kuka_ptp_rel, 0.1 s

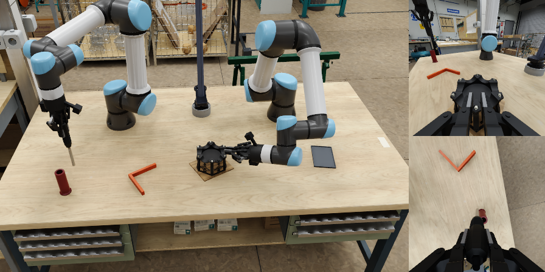R joints -31 -3 98 95 90 -107, 532 -542 313, 0 1 -100, 97 -24 0, 28. L joints -2 28 105 68 34 20, 478 99 125, -48 -84 -24, -86 50 -2, 13. Camera 1720 -78 1168, -79 4 -61, 6 100 -1

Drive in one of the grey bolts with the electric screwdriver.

R: PTP_REL {A1 2.16, A2 -1.33, A3 1.23, A4 -0.08, A5 -0.02, A6 2.16}
R: GRIP(13.9)
L: PTP_REL {A1 -1.23, A2 -0.22, A3 0.09, A4 -0.81, A5 1.13, A6 -0.83}
